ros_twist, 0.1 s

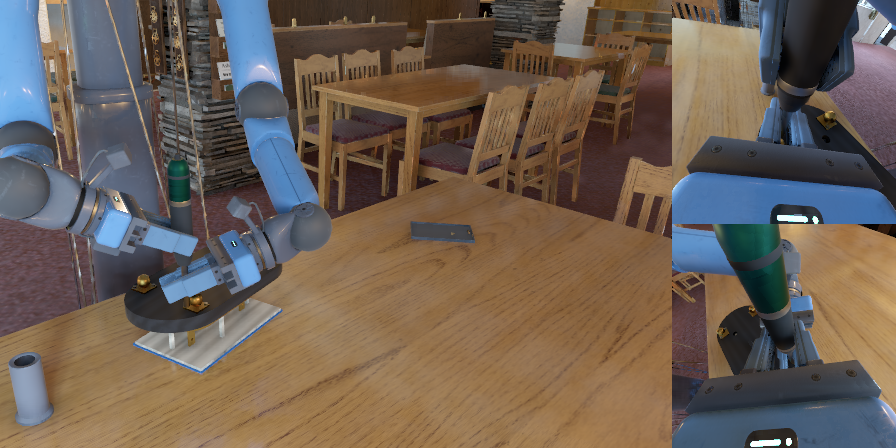R 528 -107 216, 11 88 -47, 99 -14 -4, 30. L 521 -127 139, -20 -93 -30, -98 20 3, 14. Base. Camera 1291 -403 573, -74 55 -38, 58 81 3

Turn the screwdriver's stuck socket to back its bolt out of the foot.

right_twist: {linear: {x: 0.000, y: 0.000, z: 0.000}, angular: {x: 0.00, y: 0.00, z: 0.00}}
right_gripper: {position: 0.000}
left_twist: {linear: {x: 0.000, y: 0.000, z: 0.000}, angular: {x: 0.00, y: 0.00, z: 0.00}}
left_gripper: {position: 0.000}
cmd_vel: {linear: {x: 0.000, y: 0.000}, angular: {z: 0.00}}
